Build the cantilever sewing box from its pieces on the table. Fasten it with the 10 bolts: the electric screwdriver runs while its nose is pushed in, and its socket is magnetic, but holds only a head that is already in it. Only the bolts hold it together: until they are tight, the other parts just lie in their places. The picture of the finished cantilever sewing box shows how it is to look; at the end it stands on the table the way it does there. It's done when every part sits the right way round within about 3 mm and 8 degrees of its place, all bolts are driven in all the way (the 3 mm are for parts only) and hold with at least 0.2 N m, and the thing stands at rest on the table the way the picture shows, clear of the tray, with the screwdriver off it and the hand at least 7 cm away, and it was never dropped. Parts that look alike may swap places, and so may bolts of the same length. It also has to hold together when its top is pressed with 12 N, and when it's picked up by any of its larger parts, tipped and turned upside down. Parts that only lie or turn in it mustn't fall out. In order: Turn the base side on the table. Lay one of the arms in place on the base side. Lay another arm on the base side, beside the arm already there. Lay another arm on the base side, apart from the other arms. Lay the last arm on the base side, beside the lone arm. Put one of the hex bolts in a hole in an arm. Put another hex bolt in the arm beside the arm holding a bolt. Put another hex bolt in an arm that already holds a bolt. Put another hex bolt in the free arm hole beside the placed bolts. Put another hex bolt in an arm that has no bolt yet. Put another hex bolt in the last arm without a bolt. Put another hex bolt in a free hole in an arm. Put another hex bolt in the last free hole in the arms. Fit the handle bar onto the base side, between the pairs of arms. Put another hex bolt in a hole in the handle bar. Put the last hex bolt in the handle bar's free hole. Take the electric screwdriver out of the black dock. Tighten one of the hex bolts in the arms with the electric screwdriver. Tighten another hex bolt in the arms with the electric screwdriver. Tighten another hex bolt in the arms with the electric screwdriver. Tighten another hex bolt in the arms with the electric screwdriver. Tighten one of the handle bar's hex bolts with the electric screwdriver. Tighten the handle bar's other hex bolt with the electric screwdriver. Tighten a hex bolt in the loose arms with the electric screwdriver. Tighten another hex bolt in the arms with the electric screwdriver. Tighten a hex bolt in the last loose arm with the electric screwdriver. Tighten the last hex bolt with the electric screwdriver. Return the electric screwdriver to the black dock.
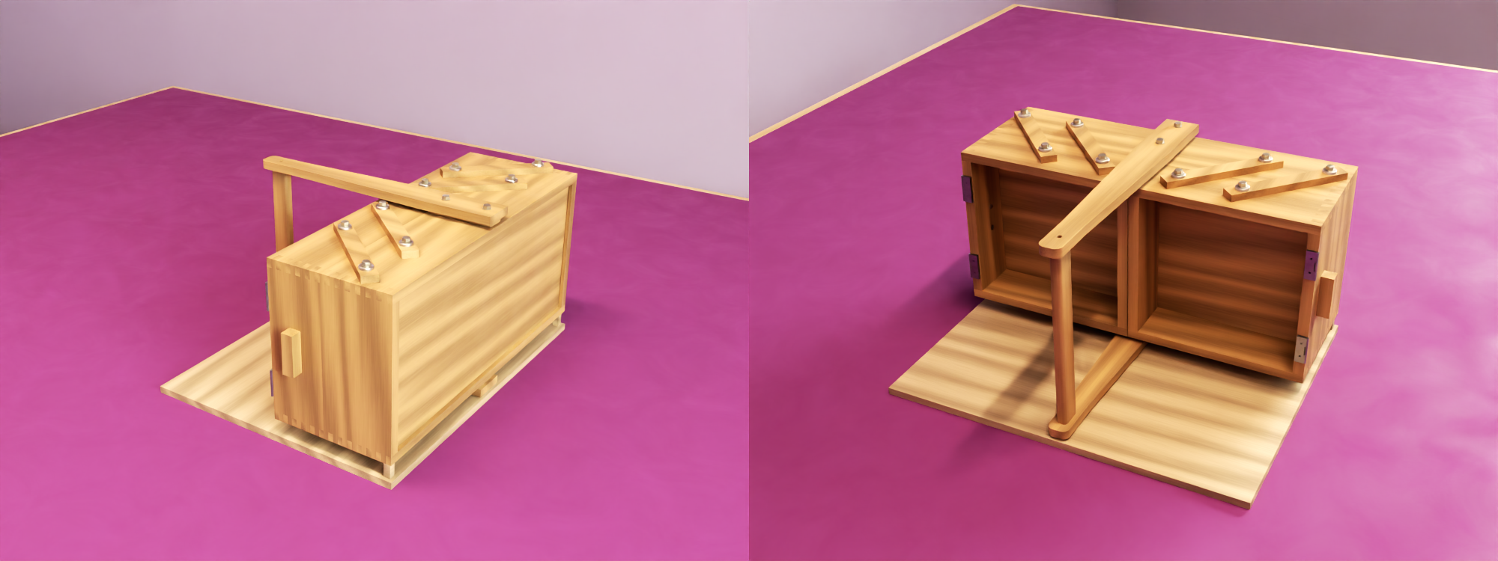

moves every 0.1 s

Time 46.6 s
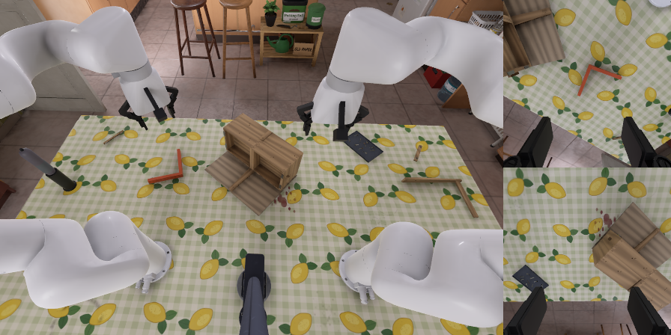C557 R547618357500600500400500506089e612563272 L427626377500600500420500440073e390563277

R467515501500509500500 L458522521500476500460
R459517503500510500460 L459522521501477501466
R454519502500511500460 L458522520501476501500
R454520502500511500460 L459522518501476500500e511495513
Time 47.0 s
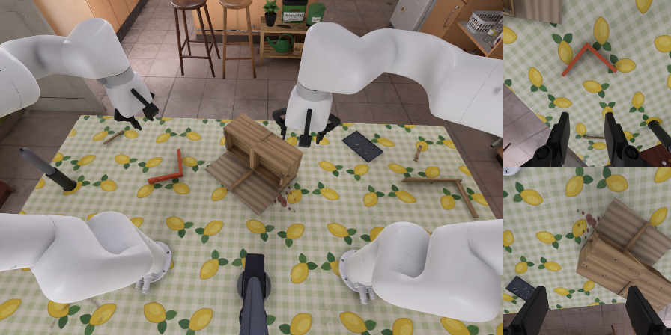C557 R531625358501600500402501520082e602559278 L410635386500600500446500416037e396560281

R454520501500511501460 L458522518501476500500
R453522501500512501464 L459524519501476500500
R453522502501512501500 L459524520500476501500
R455522502501511500500 L459524519500477500500
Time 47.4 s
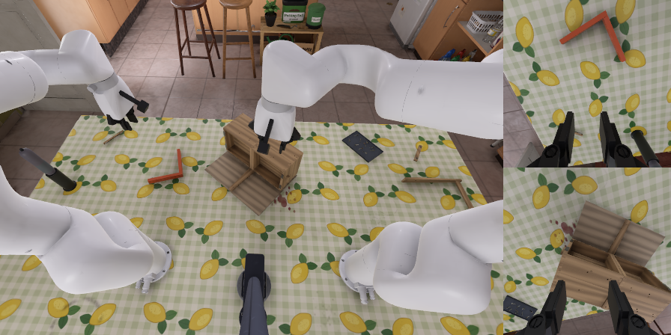C557 R514633358501600499406501535049e588556285 L395644392500600500474500404030e404558290

R454522502501511500500 L458525520501476500500
R456523502500512501500 L456525520501475501500
R461525502500512501500 L458522522501476501500
R465529502501511501500 L459522522501477500500
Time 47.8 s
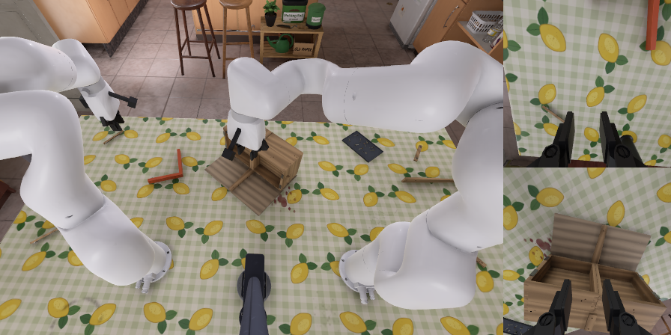C557 R494643359501600499414501552036e573557292 L375655401500600499513499401030e421559312

R471536502501511500500 L458523521501476500500
R481541505501511500500 L460523519501476500500
R490546506500510501500 L461523518501476500500
R496547506500507501500 L462523518501476500500
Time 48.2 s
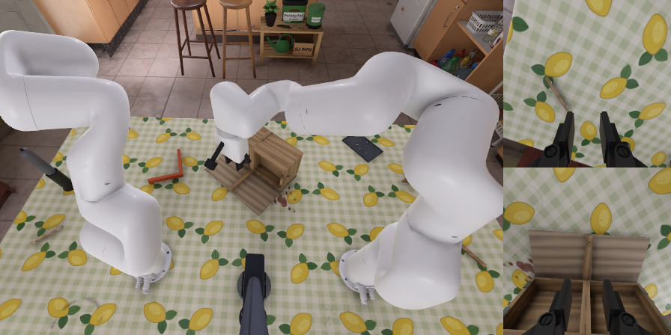C557 R485658360501600500422501563037e561561298 L360663409500600500542500409030e424570333

R501543507501505501500 L464527519500477500500e489532539
R503537504 L467531517500478500500
R503524503501501501500e490505502 L477532514501482500500
R502513502 L484529508501487500500
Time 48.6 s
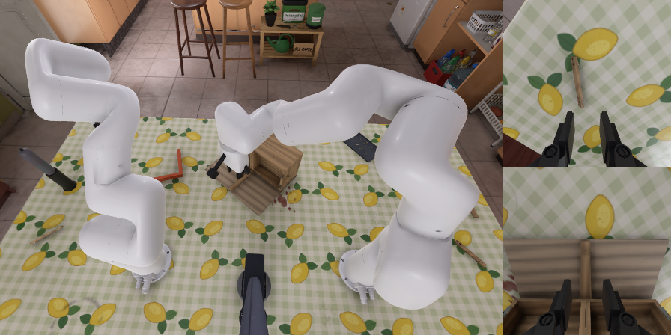C557 R485674362500600500426500568037e555564301 L345674416500600499569499428030e419583347

R500505500 L492523506501492500500
L497513502
L500503502
hold
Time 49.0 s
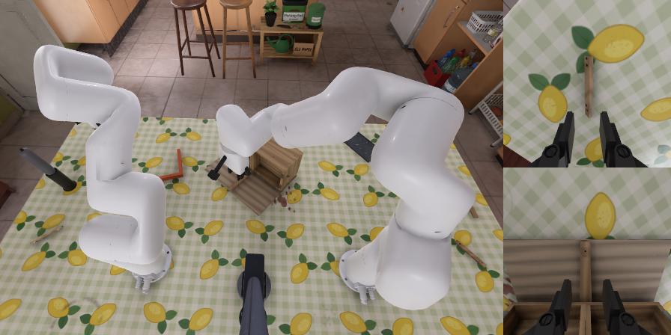C557 R485676362500600500426500568037e555564301 L342682418500600500576500435030e417586351

R500500500 L501501500
hold
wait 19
R500501500
R500502500
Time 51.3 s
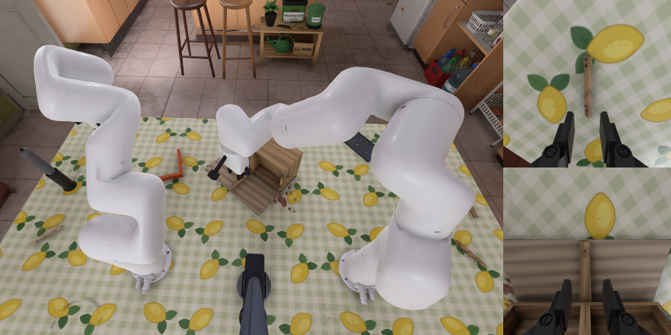C557 R485677362500600500426500568036e555564301 L342683418500600500576500435030e417586350

R501506500
R501512500
R502519500
R502522499
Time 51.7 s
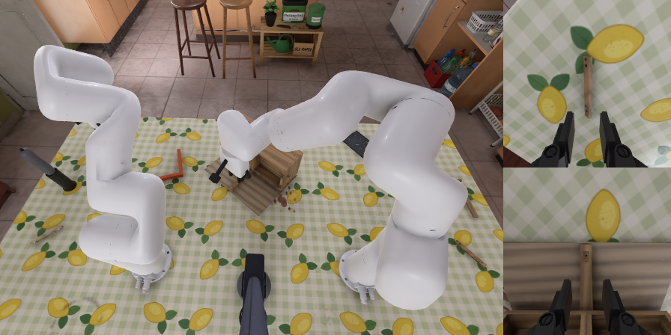C557 R485682362500600500426500568037e553565302 L342683418500600500576500435030e417586350

R502524499
R501522499
R500518500
R499511501
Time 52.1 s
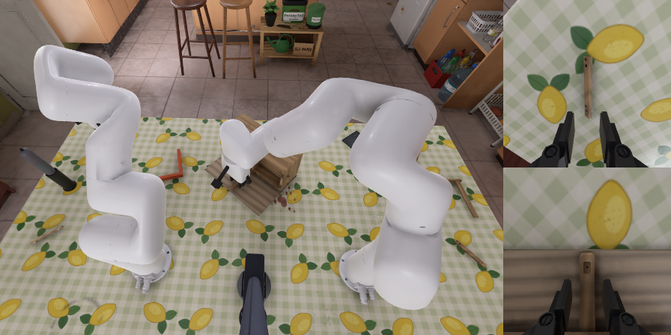C557 R486691362500600500426500568037e549568304 L342683418500600500576500435030e417586350

R500508500
hold
hold
R500500500
R499500500500501500473
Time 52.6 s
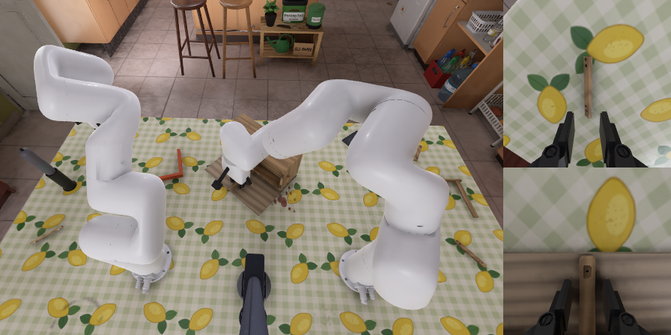C557 R486692362500600500426500568037e548569305 L342683418500600500576500435030e417586350

hold
R500500500
hold
hold
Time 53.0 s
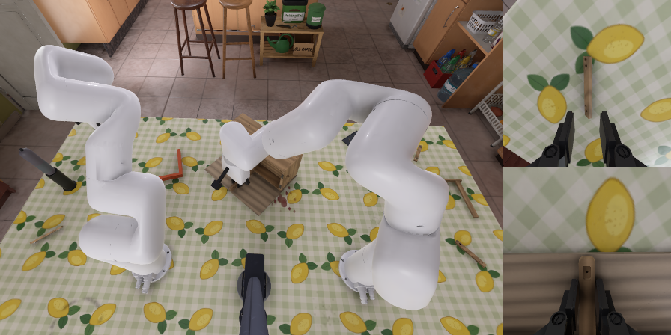C557 R486692362500600500427500568020e548569305 L342683418500600500576500435030e417586350

hold
hold
hold
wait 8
R501500500500499500500
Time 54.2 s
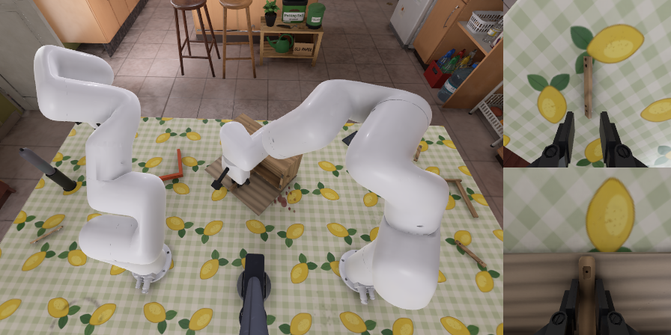C557 R486692362500600500427500568019e548569305 L342683418500600500576500435030e417586350

R502500499500497500500
R504499498500494500500
R506499497500492499500
R508499497500489499500
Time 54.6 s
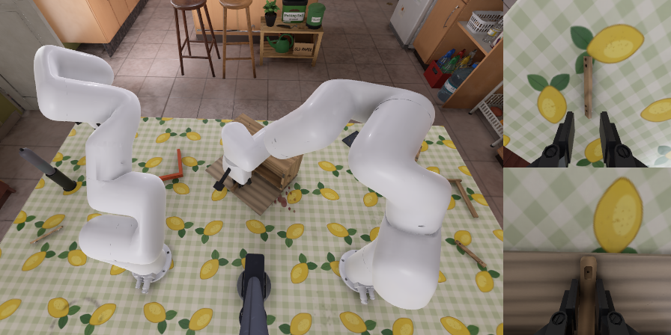C557 R487692362500600500423500564019e549568305 L342683418500600500576500435030e417586350

R508500496500485500500
R509499496500482500500
R510499496500481500500
R511499497500481500500
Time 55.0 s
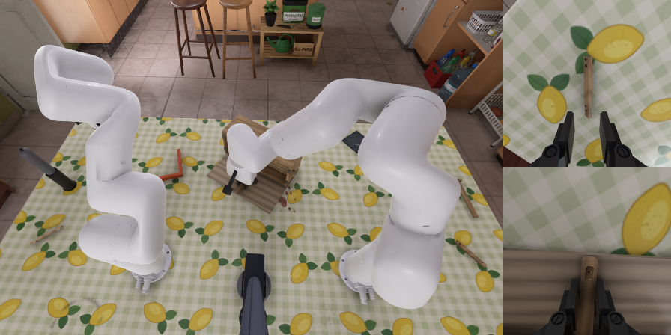C557 R491692360500600500412500547020e552566304 L342683418500600500576500435030e417586350

R510499498499482500500
R511499498500482500500
R511499498500482500500
R511499500500482500500
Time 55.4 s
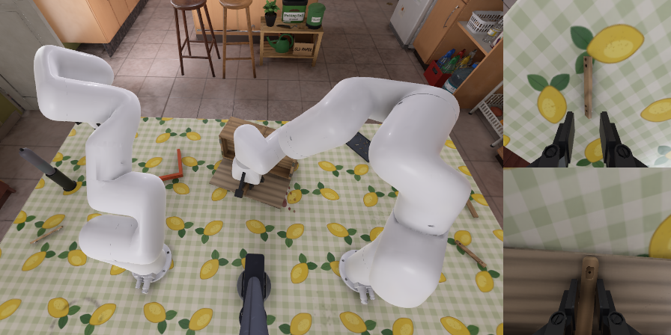C557 R495692359500600500404500530021e555565304 L342683418500600500576500435030e417586351

R511499501500482499500
R512499501500482499500
R513499501500482500500
R513499501500482500500
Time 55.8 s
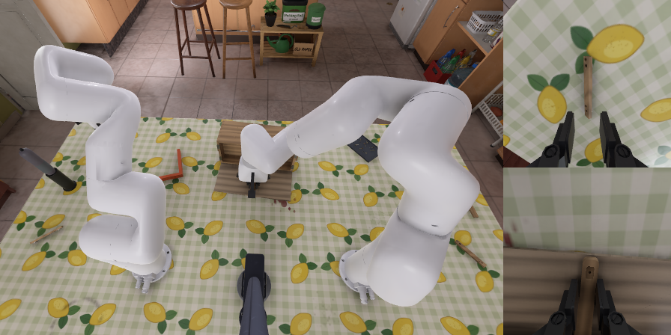C557 R501692360500600500400500504021e559564304 L342683418500600500576500435030e417586350

R512499501500482500500
R510498501500484500500
R509498502500487500500
R505499501500490500500
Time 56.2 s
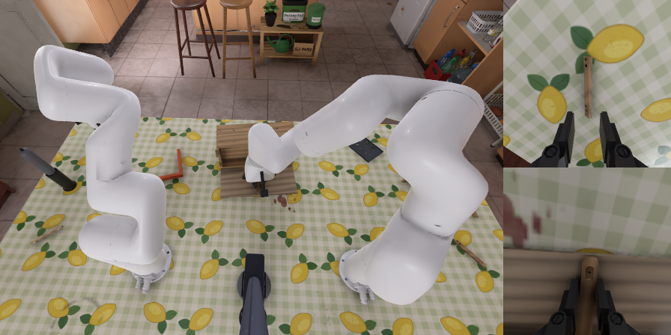C557 R506692360500600500401500484020e561563304 L342683418500600500576500435030e417586350

R503499501500493499514
R502499501500495499500
hold
R501500500500498500500
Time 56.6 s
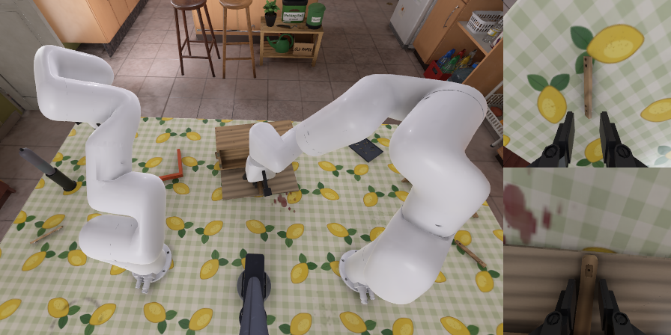C557 R507691361500600500402500478031e562563304 L342683418500600500576500435030e417586351

hold
hold
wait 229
L500500500500500500496
L500502500
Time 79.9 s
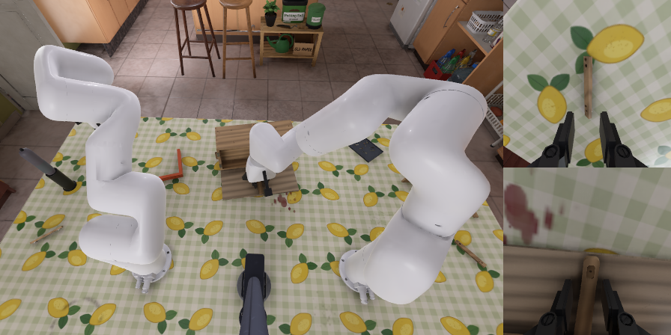C557 R507692360500600500403500477034e562563304 L342683418500600500576500435030e417586350

L500505499
L499513497500500500506
L498519496
L497522496500499500500
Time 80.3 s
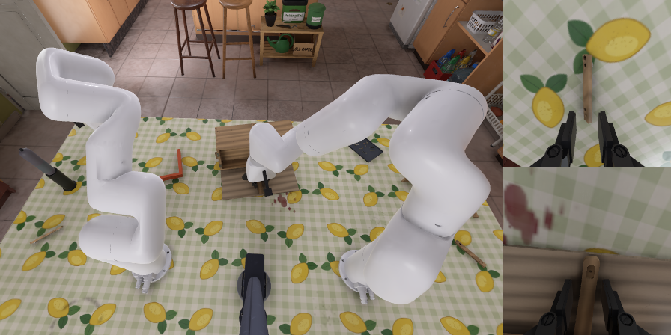C557 R507692360500600500403500477034e562563304 L341687417500600500576500435026e416588351

L498520497e500509506
L498515497
L501509499
L500504500
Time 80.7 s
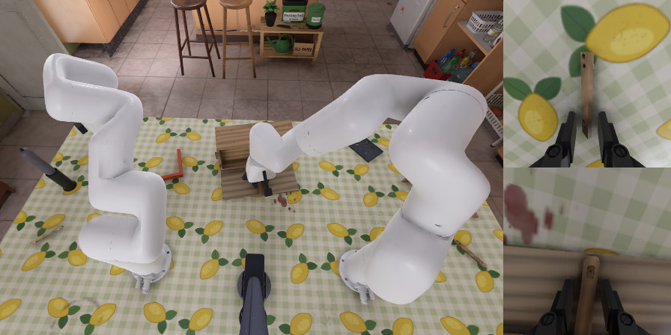C557 R507692360500600500403500477034e562563304 L341693416500600500576500436026e416591353

hold
L500501500
L500500500500500500474
hold
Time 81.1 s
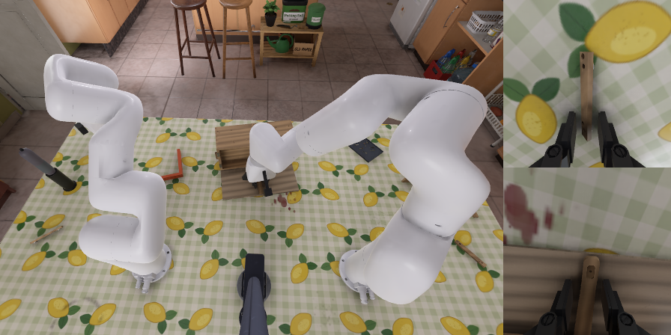C557 R507692360500600500403500477034e562563304 L341694416500600500577500436026e416591353

hold
hold
hold
hold
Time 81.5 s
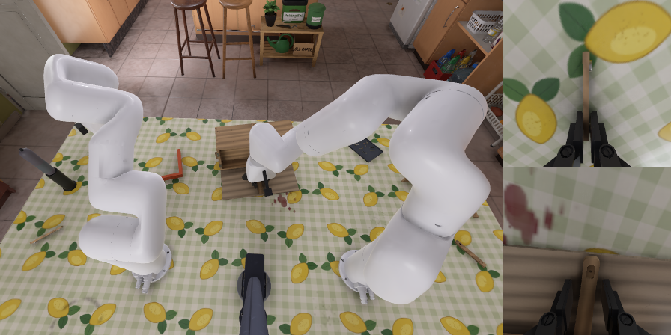C557 R507692360500600500403500477034e562563304 L341694416500600500577500436007e416591353

hold
hold
hold
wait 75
R500499500 L500498500
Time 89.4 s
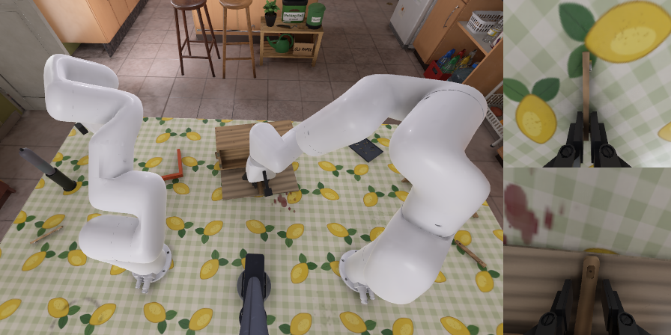C557 R507692360500600500403500477034e562563304 L341694416500600500576500436007e416591354

R500497499 L501496500
R501489498500504501500 L504488499
R501480497500509502500 L509479498500499499500
R499471497500518504500 L517471497500497497500
